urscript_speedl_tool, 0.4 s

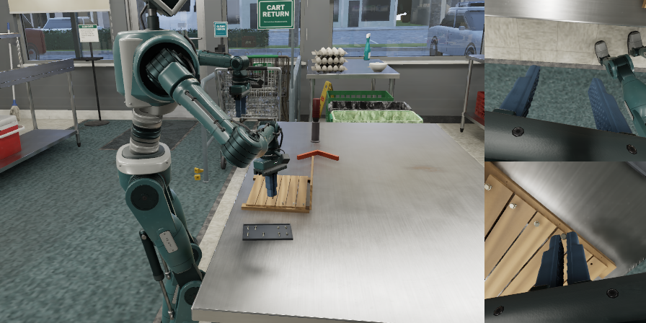R 85 563 1360, 5 100 -5, -72 0 -69, 6. L -14 401 1858, 0 100 0, -31 -1 -95, 56. Base. Camera 631, -1 32 95, 100 2 0

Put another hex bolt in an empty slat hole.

speedl(in_tool([-0.039, -0.031, 0.025, 0.04, 0.30, -0.26]), a=5) # right
rq_move(255) # right
speedl(in_tool([0.000, 0.000, 0.000, 0.00, 0.00, 0.00]), a=5) # left
rq_move(125) # left
set_base([0.000, 0.000, 0.000])
